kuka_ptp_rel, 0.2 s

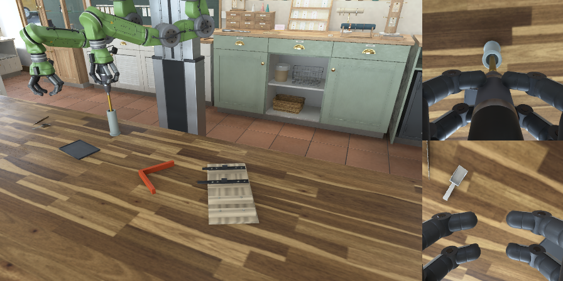R joints 14 -18 85 34 44 -126 -84, 494 -301 169, 0 -1 -100, -42 91 -1, 26, tips 18 -21 131, 18 21 131, -18 21 130, -18 -21 130. L joints -32 -18 87 43 63 -150 0, 422 -22 230, -4 1 -100, 9 100 0, 13, tips 19 15 130, 18 -14 130, -18 -9 128, -18 10 129. Torso joints 762. Base. Camera 1337 903 589, -80 -39 -46, -43 90 -1

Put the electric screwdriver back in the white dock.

R: PTP_REL {A1 0.01, A2 -0.36, A3 1.34, A4 -2.03, A5 -1.03, A6 1.68, A7 -1.04}
R: GRIP(26.3)
L: PTP_REL {A1 -0.02, A2 0.47, A3 -6.97, A4 4.27, A5 -4.18, A6 5.13, A7 -4.18}
L: GRIP(0.0)
SET_torso({t1 2.4})
